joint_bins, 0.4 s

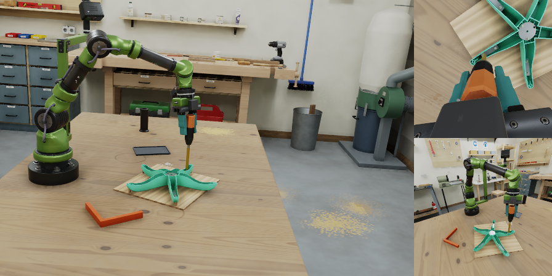R joints 11 28 34 88 -49 79 53, 466 83 181, 13 -12 -98, -71 -71 0, 36. Camera 527 -1404 626, 1 95 -30, 100 2 7

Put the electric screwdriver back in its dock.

133 130 136 127 123 131 128 70
